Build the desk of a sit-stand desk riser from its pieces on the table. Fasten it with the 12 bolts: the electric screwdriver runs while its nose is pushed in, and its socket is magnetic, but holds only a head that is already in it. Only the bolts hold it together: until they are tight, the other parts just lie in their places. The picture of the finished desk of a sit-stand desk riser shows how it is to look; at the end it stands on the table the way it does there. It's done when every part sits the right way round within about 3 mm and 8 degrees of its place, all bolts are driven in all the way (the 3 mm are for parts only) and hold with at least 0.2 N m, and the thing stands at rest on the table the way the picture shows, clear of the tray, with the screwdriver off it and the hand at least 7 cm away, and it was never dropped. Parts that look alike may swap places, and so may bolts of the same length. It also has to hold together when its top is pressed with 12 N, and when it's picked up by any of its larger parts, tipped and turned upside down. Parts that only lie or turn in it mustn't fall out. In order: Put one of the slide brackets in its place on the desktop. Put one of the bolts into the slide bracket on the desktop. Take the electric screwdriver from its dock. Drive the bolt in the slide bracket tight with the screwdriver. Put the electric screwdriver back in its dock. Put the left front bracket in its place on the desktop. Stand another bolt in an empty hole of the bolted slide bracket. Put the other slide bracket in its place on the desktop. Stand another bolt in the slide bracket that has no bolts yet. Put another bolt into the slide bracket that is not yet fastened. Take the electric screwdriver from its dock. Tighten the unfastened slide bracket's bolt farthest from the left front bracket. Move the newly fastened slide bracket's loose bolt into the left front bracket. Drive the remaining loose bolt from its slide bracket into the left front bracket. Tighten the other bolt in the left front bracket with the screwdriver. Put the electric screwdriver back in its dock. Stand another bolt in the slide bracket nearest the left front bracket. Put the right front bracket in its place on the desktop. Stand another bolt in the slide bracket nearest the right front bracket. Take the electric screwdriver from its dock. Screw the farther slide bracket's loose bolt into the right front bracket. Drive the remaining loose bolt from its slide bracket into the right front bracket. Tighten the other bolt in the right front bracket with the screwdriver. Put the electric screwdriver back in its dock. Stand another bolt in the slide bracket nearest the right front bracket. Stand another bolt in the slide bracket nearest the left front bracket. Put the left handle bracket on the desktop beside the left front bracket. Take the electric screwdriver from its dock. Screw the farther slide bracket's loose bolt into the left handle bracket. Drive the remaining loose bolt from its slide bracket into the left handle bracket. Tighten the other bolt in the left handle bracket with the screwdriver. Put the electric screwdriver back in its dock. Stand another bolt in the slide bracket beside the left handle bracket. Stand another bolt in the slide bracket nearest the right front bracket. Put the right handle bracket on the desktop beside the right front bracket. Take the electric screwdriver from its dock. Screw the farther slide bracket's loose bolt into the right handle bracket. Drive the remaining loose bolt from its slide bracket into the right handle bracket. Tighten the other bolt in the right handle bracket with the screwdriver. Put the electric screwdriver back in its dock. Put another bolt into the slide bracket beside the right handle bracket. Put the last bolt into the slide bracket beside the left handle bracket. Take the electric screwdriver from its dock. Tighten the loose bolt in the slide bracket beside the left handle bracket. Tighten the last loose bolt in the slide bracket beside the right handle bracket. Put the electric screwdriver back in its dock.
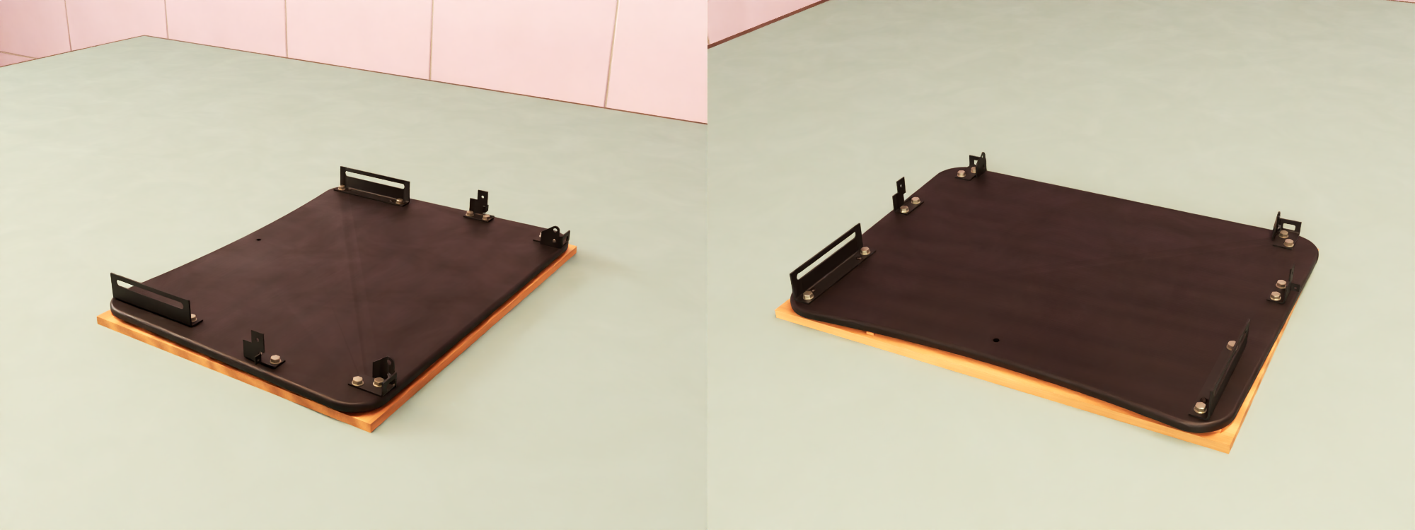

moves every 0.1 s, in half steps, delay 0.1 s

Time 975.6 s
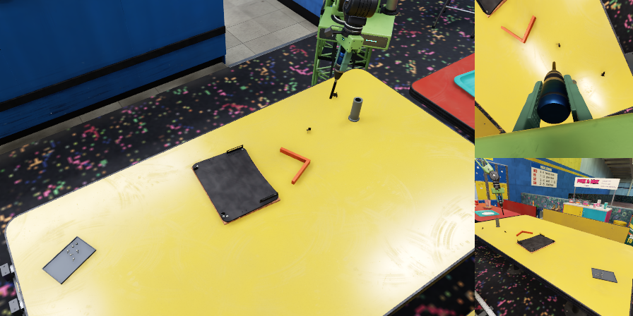C548 R589731567484598487478509597035e615590656

R584516546509514487500
R583522544509514487500
R578528542510512489500
R566530537511510490500
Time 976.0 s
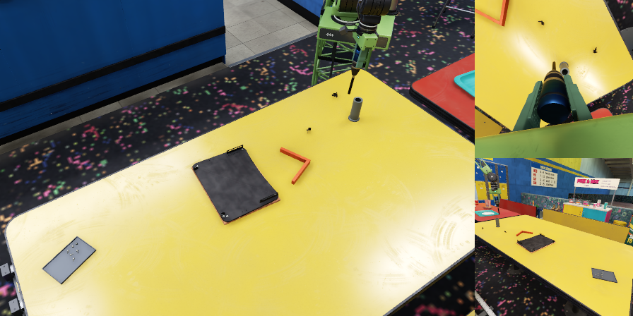C548 R607735576492599494489505599035e621588659

R555528527509510491500
R535528517
R514526507503502496500
R503516501
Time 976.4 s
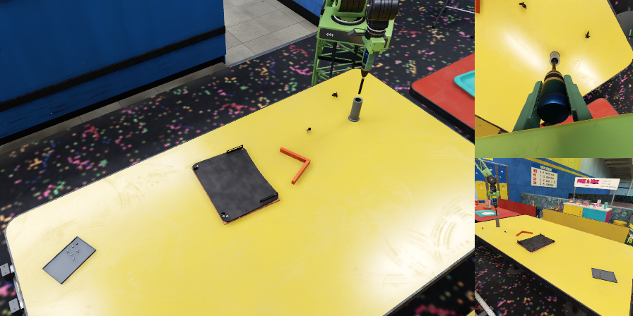C548 R617742581497600499495501600035e625589656

hold
hold
hold
hold
hold
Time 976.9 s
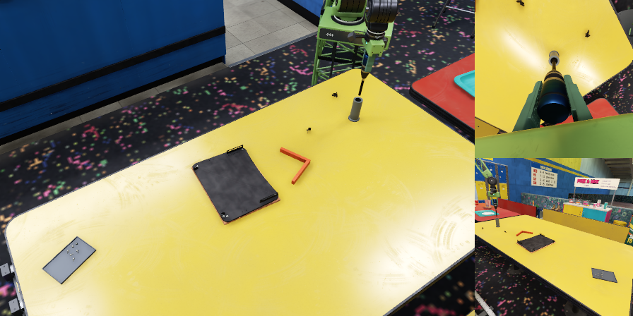C548 R617743581497600500495500600035e625590654

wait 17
R500508500
R500522500
R502540499
R502552499
